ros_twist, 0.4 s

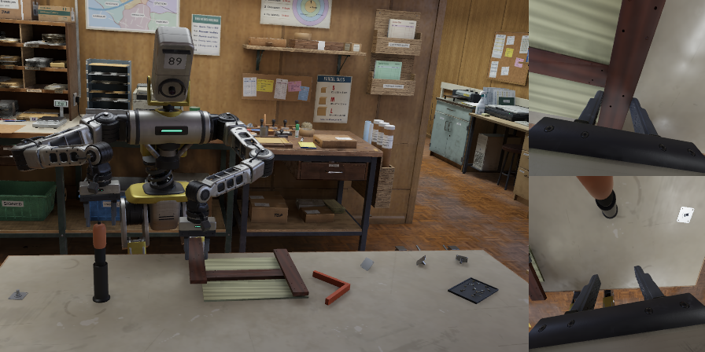R 421 -261 944, 0 0 -100, -1 -100 0, 61. L 479 18 833, 0 0 -100, -17 -99 0, 47. Base. Camera 1876 -308 1515, -90 34 -28, 34 94 6

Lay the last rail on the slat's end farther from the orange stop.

right_twist: {linear: {x: 0.000, y: 0.000, z: 0.000}, angular: {x: 0.00, y: 0.00, z: 0.00}}
right_gripper: {position: 0.061}
left_twist: {linear: {x: 0.010, y: 0.013, z: -0.006}, angular: {x: 0.00, y: 0.00, z: 0.00}}
left_gripper: {position: 0.037}
cmd_vel: {linear: {x: 0.000, y: 0.000}, angular: {z: 0.000}}
